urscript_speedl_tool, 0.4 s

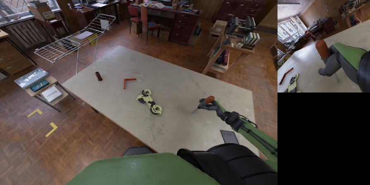R 454 593 332, -79 42 44, 52 8 85, 34, tips 15 22 124, 24 72 126, 6 71 125, -10 42 58. Base. Head -5 54. Camera 1505, 0 81 59, 100 0 0

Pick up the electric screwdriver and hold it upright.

speedl(in_tool([0.000, 0.000, 0.000, 0.00, 0.00, 0.00]), a=5)
rq_move(189)
set_thumb([0.000, 0.017, 0.000])
set_index([0.000, 0.000, 0.000])
set_middle([0.000, -0.003, -0.002])
set_ring([0.000, -0.003, 0.010])
set_base([0.000, 0.000, 0.000])
set_head([0.00, 0.00])
